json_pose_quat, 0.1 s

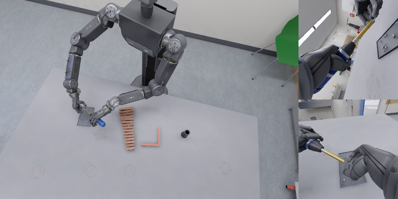R 594 -157 76, -14 66 -74, 98 -1 -19, 1, tips 14 29 90, 15 50 92, 6 36 59, -9 35 51, -18 32 47. L 635 -24 100, 70 12 -71, -63 57 -53, 0, tips 14 -47 100, 18 -59 104, 4 -34 102, -10 -52 102, -23 -54 92. Base. Camera 698 381 1137, -36 -17 -92, -53 85 5
{"right": {"position": [0.594, -0.157, 0.076], "rotation": [0.311, -0.686, -0.631, -0.187], "gripper": 0.001, "thumb": [0.014, 0.029, 0.090], "index": [0.015, 0.050, 0.092], "middle": [0.006, 0.036, 0.059], "ring": [-0.009, 0.035, 0.051], "little": [-0.018, 0.032, 0.047]}, "left": {"position": [0.635, -0.024, 0.100], "rotation": [0.361, -0.445, 0.810, -0.126], "gripper": 0.000, "thumb": [0.014, -0.047, 0.100], "index": [0.018, -0.059, 0.104], "middle": [0.004, -0.034, 0.102], "ring": [-0.010, -0.052, 0.102], "little": [-0.023, -0.054, 0.092]}, "base": [0.000, 0.000, 0.000]}

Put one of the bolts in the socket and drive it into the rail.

{"right": {"gripper": 0.002, "thumb": [0.015, 0.029, 0.090], "middle": [0.006, 0.036, 0.061], "ring": [-0.009, 0.033, 0.053], "little": [-0.018, 0.032, 0.048]}, "left": {"position": [0.635, -0.022, 0.102], "rotation": [0.360, -0.445, 0.810, -0.126], "thumb": [0.014, -0.057, 0.095], "index": [0.018, -0.058, 0.104], "middle": [0.004, -0.029, 0.099]}}
